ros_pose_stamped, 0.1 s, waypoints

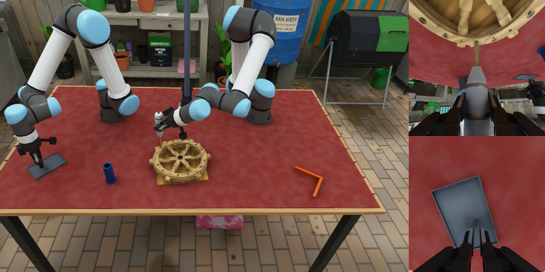R 481 -648 49, -1 0 -100, 87 49 -1, 10. L 375 -113 188, -44 -63 -64, 81 -58 1, 37. Camera 1388 25 1001, -76 5 -65, 3 100 4
right_pose: {position: {x: 0.4814, y: -0.6477, z: 0.0493}, orientation: {x: -0.503, y: -0.864, z: 0.003, w: 0.002}}
right_gripper: {position: 0.0100}
left_pose: {position: {x: 0.3746, y: -0.1125, z: 0.1880}, orientation: {x: 0.807, y: 0.410, z: -0.375, w: 0.199}}
left_gripper: {position: 0.0370}

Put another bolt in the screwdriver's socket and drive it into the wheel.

right_pose: {position: {x: 0.4818, y: -0.6480, z: 0.0496}, orientation: {x: -0.501, y: -0.865, z: 0.003, w: 0.003}}
left_pose: {position: {x: 0.3745, y: -0.1126, z: 0.1896}, orientation: {x: 0.809, y: 0.411, z: -0.372, w: 0.197}}
left_gripper: {position: 0.0272}
